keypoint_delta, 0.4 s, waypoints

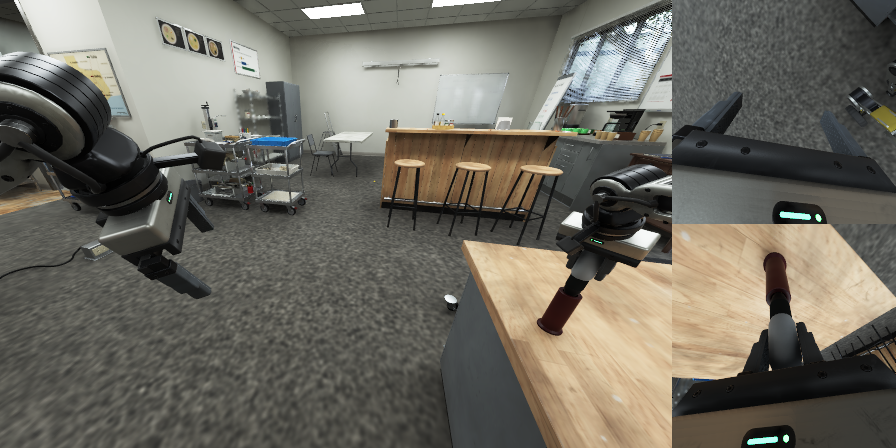R 532 300 383, 36 91 21, -50 0 87, 35. L -197 188 274, 10 91 41, 31 36 -88, 108. Base. Camera 478, 0 45 89, 100 0 0

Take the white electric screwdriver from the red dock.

R500453499495501509505501492 L500500500 B500500500
